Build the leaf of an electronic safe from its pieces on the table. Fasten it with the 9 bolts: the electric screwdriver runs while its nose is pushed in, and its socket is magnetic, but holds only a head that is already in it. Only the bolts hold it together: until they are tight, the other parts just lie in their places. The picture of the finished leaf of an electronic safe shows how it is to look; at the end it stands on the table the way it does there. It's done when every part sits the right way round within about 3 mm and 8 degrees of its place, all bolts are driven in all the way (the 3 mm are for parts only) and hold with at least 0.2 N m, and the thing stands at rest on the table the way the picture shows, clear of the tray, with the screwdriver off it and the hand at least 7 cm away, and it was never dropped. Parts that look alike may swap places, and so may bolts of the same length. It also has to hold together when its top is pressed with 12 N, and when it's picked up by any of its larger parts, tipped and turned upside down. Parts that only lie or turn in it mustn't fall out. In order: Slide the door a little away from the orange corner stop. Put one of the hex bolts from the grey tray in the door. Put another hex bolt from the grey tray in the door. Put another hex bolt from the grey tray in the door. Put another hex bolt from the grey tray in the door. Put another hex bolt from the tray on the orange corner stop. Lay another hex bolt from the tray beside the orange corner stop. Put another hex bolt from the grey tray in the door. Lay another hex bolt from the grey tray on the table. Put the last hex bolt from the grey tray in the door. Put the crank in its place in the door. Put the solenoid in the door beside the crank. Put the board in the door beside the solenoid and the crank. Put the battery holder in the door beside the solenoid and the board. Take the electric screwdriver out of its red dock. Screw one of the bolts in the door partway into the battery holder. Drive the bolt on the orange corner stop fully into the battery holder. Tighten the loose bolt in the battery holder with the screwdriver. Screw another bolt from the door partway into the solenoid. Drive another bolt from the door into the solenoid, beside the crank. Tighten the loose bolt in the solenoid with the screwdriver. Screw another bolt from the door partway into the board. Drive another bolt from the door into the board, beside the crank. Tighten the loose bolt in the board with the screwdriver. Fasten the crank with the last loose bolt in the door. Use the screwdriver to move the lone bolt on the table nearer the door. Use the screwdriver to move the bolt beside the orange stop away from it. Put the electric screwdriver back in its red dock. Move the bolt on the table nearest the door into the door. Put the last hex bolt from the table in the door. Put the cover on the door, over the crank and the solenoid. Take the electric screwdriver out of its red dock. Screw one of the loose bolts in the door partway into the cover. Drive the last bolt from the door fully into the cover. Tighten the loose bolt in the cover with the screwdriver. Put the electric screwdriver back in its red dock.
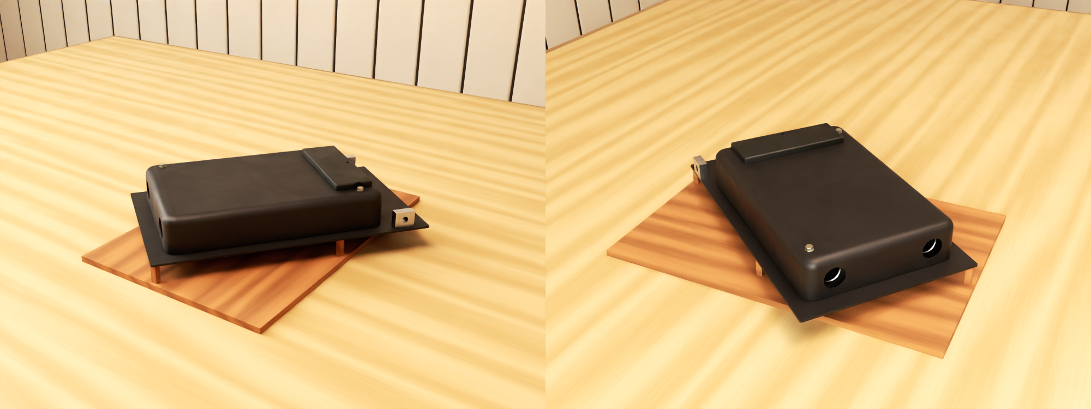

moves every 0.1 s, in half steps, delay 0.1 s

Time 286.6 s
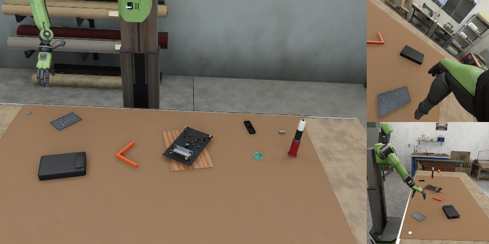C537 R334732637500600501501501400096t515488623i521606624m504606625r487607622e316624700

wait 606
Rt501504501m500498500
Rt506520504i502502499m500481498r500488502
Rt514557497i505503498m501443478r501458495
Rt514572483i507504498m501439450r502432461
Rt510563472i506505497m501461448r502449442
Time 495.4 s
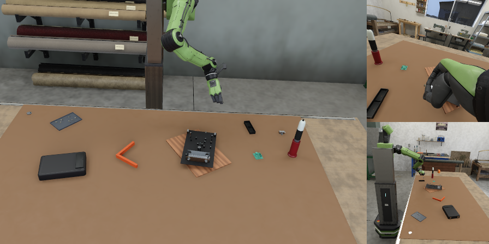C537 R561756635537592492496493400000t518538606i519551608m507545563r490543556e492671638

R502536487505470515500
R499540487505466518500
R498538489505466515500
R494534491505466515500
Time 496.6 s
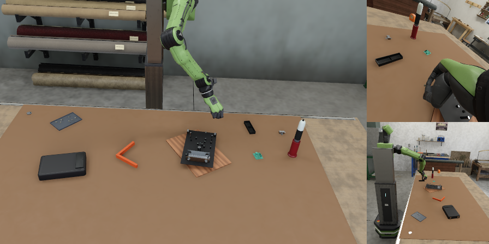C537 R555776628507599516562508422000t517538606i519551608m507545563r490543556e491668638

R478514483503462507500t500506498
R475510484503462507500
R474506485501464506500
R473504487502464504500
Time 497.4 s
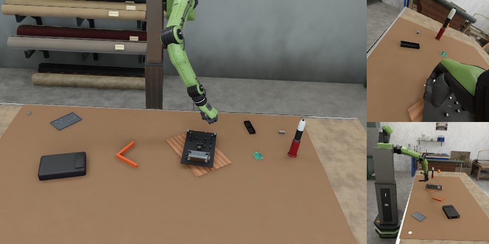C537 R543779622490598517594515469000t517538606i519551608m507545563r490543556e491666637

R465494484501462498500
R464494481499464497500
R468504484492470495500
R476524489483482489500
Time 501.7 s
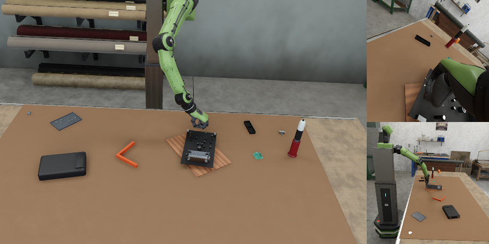C537 R533788618497600499600503491000t517538606i519551608m507545563r490543556e481679644

R493518503495502497500
R496516502
R499514502498502496500
R500512500498502496500
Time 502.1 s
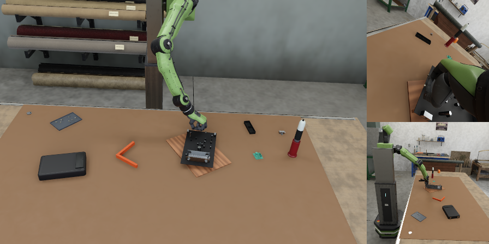C537 R532792618498600496599501490000t517538606i519551608m507545563r490543556e479684648

R502508501
R502506501
R502502501498500499500
hold
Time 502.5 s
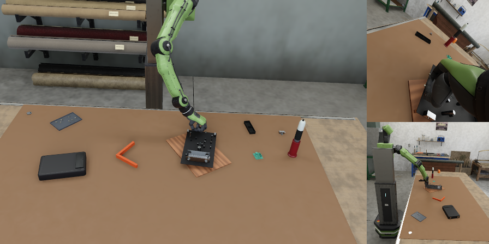C537 R532794618500600495599499489000t517538606i519551608m507545563r490543556e479687649

hold
R500500500
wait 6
R499502502
hold
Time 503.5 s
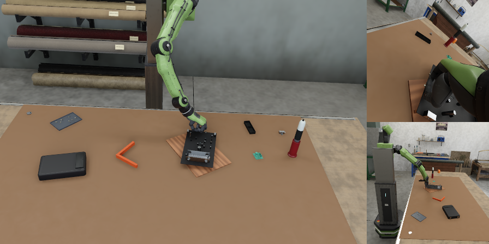C537 R532795618501600495599499489000t517538606i519551608m507545563r490543556e479687650

hold
hold
hold
R500502500
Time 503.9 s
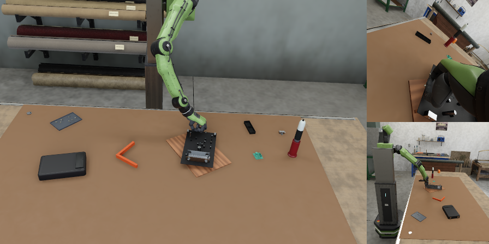C537 R532795618501600495599499489000t517538606i519551608m507545563r490543556e478687650

hold
Ri501495497
Rt501503499i501496498m500500502r500500501
Rm500499503r500499502
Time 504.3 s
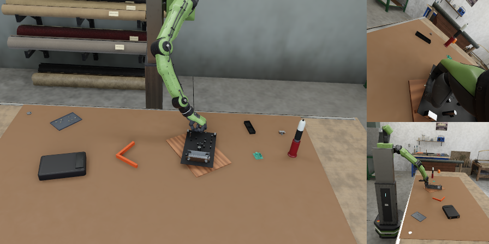C537 R532795618501600494599499489000t517538606i519551608m507545563r490543556e478688650

Rm500499503
Rr500499502
R499500502t500504498i500496497r500500501
Rt500505498i500495497m500500499r500501500
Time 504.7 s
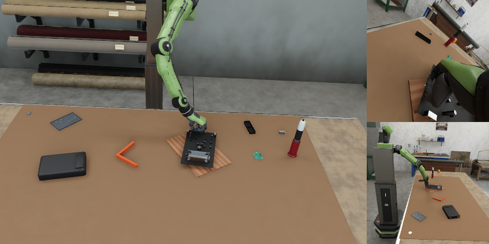C537 R532795618501600495599499489000t517538606i519551608m507544566r490542559e478687650

R498498499t500506497i501494496r500501499
R501498496t501506497m500501498r500501498
R499498494
R499500494m500501498
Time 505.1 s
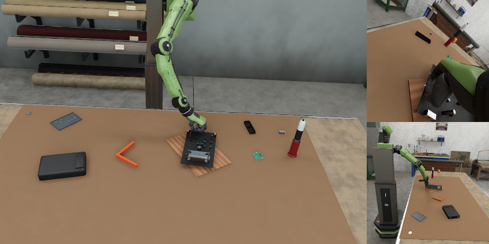C537 R532795618501600495599499489000t517538606i519551608m507545564r490543557e479687649

Rr500500499
R498500496
R498500496
hold
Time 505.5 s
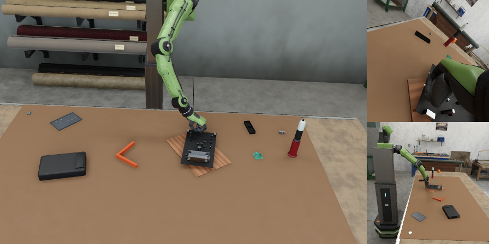C537 R532795617501600494599499489000t518538606i519551608m507545563r490543556e479687650

R498500499500500500500
Rt499506497
hold
hold
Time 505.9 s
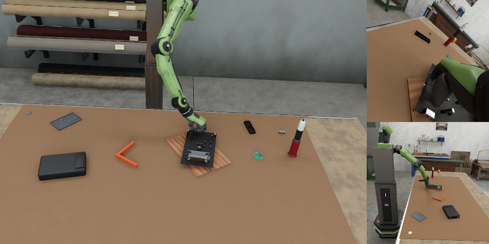C537 R531795617501600494599499489000t518538606i519551608m507545563r490543556e479687650

hold
Rt500504498i501495497
Rt500502499i500498499
Rt500499500i500501500
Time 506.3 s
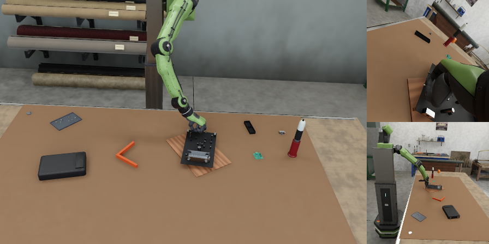C537 R531795617501600494599499489000t518538606i519551608m507545563r490543556e479687650

Rt500498500i500502500
Rt500497500i500503500
Rt500499500i499505500m500499503r500499503
R502500501t500501500m500498507r500498506
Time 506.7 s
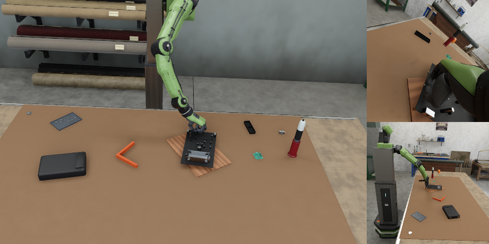C537 R531795617501600494599499489000t518536606i519554608m507545563r490543557e479687650

Rm500498507r500497507
Rm500498504r500499505
Rm500499503r500500504
Rt500496500i500503500m500500502
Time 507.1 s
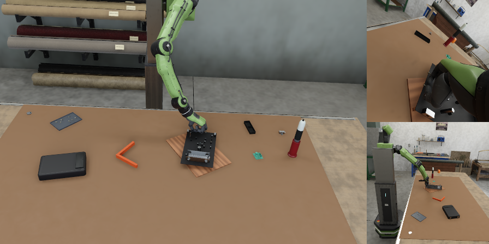C537 R531795617501600494599499489000t518537606i518557608m507542570r490540564e479688650

Rm500500502r500500502
Rt500497500m499501502
Rm499501502
hold
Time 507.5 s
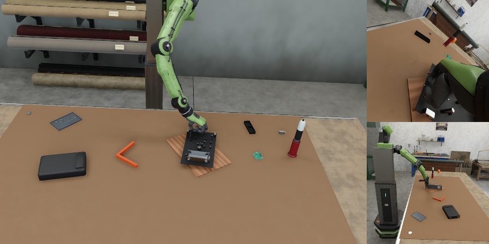C537 R531795617501600494599498489002t518534606i518560608m506543573r490540566e479688650

Rm500501501
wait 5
R500494500
R500486500502500504500
R499478497504498505500
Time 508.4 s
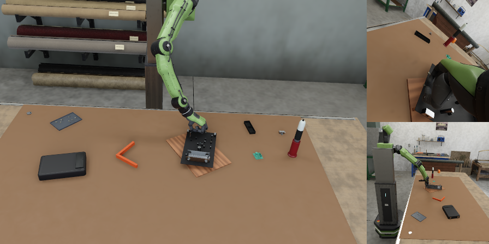C537 R531794617500600495599500489003t518534606i518560608m506544574r490540566e479686649

R500472493504496505500
R499464487507496504500
R498460482510496507500
R499470487
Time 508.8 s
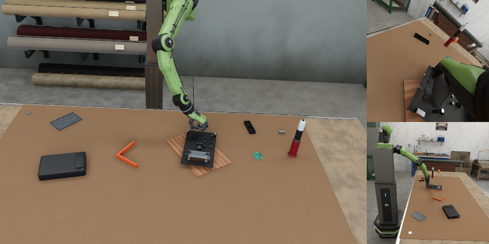C537 R531788615497600499600503491003t518534606i518560608m506544574r490540566e480680645

R501486496502498504500
hold
hold
hold
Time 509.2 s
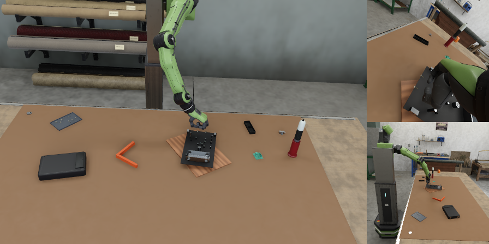C537 R531785614494600501600506492003t518534606i518560608m506544574r490540566e483676642

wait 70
R502500501
R520498506500506500500
R546494514499514502500
R571486520498522503500
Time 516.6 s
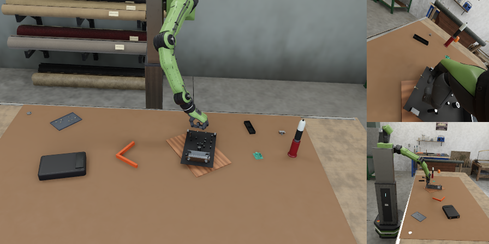C537 R532785615494600501599506491003t518534606i518560608m506544574r490540566e483676642

R585478527495528504500
R587472535494532501500
R581466544496532499500
R575460547495532497500
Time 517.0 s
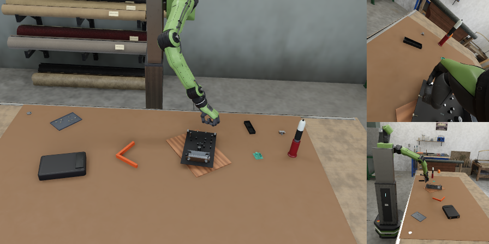C537 R548781620492600499596507472003t518534606i518560608m506544574r490540566e489672639

R569454548492532495500
R563448546491532492500
R554442545492532490500
R546434547492532490500
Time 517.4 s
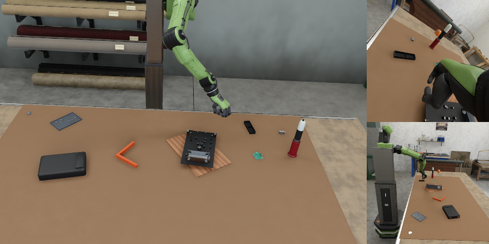C537 R563772629496600496587502451003t518534606i518560608m506544574r490540566e495667637

R536428550492532487500
R525424550492530487500e558452488
R514422548491530485500e587430488
R505436537491528485500e544466495
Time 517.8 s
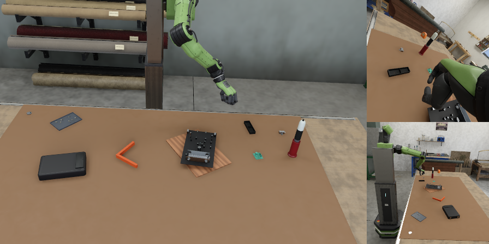C537 R572755640504599490572490431003t518534606i518560608m506544574r490540566e509656634

R500462522494526487500e457544508
R495500508500522493500
R495544504506512502500
R502572508510504507500
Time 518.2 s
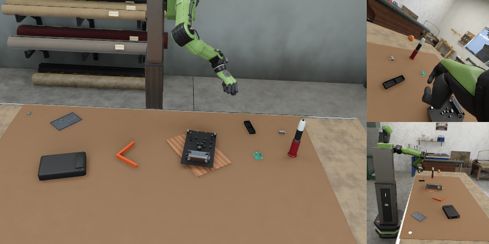C537 R572750644509599486558483420003t518534606i518560608m506544574r490540566e495674639

R514576519512498508500
R516558523510496507500
R507530514
hold
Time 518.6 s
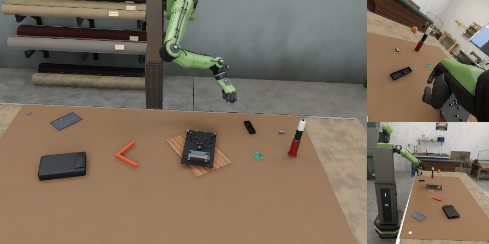C537 R574764648504600494559492420003t518534606i518560608m506544574r490540566e489693650

hold
hold
hold
hold
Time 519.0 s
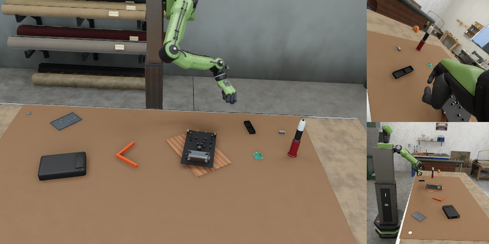C537 R573764648504600494559493420003t518534606i518560608m506544574r490540566e489692649

B499500500
B496500500
B491500500
R500498500 B485500500
